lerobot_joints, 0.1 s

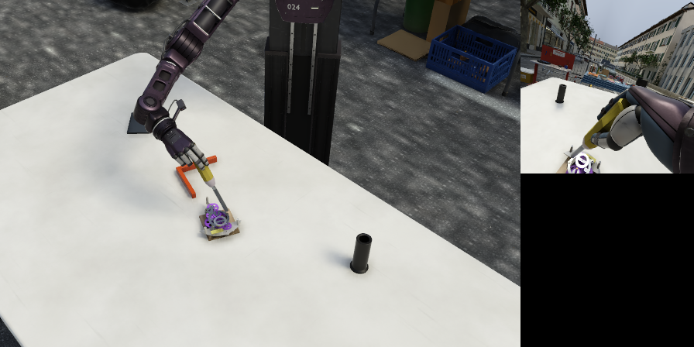R joints 41 36 -26 50 109 -60 -55, 603 -228 206, 10 59 -80, 79 44 43, 20, tips 14 13 105, 21 45 105, 5 48 106, -8 37 47, -18 35 43. Torso joints 772. Base. Camera 1695 35 1164, -74 -8 -66, -11 99 1
{"j1.pos": 41.2, "j2.pos": 35.8, "j3.pos": -25.5, "j4.pos": 50.0, "j5.pos": 109.3, "j6.pos": -59.7, "j7.pos": -54.8, "grip.pos": 25, "thumb_x.pos": 13.9, "thumb_y.pos": 13.3, "thumb_z.pos": 104.7, "index_x.pos": 20.7, "index_y.pos": 44.7, "index_z.pos": 105.3, "middle_x.pos": 5.4, "middle_y.pos": 47.6, "middle_z.pos": 105.7, "ring_x.pos": -8.4, "ring_y.pos": 36.6, "ring_z.pos": 47.3, "little_x.pos": -18.1, "little_y.pos": 35.0, "little_z.pos": 42.7, "t1.pos": 771.9, "forward.pos": 0.0, "left.pos": 0.0, "turn_left.pos": 0.0}

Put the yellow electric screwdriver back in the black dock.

{"j1.pos": 41.2, "j2.pos": 35.9, "j3.pos": -25.5, "j4.pos": 50.3, "j5.pos": 109.3, "j6.pos": -59.6, "j7.pos": -54.6, "grip.pos": 6, "thumb_x.pos": 14.4, "thumb_y.pos": 29.3, "thumb_z.pos": 101.6, "index_x.pos": 19.8, "index_y.pos": 41.5, "index_z.pos": 104.1, "middle_x.pos": 4.6, "middle_y.pos": 37.5, "middle_z.pos": 100.6, "ring_x.pos": -8.4, "ring_y.pos": 36.6, "ring_z.pos": 47.0, "little_x.pos": -17.8, "little_y.pos": 34.5, "little_z.pos": 43.0, "t1.pos": 772.0, "forward.pos": 0.1, "left.pos": 0.1, "turn_left.pos": 0.0}
